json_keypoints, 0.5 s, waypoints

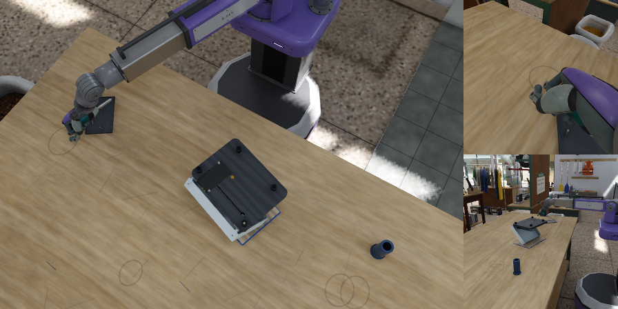R 797 -287 52, 37 36 -86, 25 -93 -28, 0, tips 36 65 102, 18 32 74, 6 29 74, -8 26 68, -20 27 70. Base. Camera 1023 477 1300, -33 -22 -92, -53 85 -2
{"arm": {"points": [751.9, -330.5, 154.2, 794.1, -278.1, 54.3, 799.2, -296.6, 48.7], "thumb": [35.6, 65.0, 101.8], "index": [18.3, 31.9, 74.1], "middle": [5.8, 28.8, 74.0], "ring": [-8.3, 26.1, 68.3], "little": [-19.6, 27.2, 69.7]}, "base": [0.0, 0.0, 0.000]}

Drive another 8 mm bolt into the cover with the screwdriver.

{"arm": {"points": [716.3, -187.0, 227.1, 769.1, -107.9, 153.2, 780.9, -123.2, 147.9], "thumb": [34.6, 67.0, 100.9], "index": [18.6, 31.4, 73.3], "middle": [6.0, 28.8, 73.8], "ring": [-8.3, 27.1, 56.2], "little": [-17.1, 26.6, 49.9]}, "base": [0.1, 0.0, 0.000]}
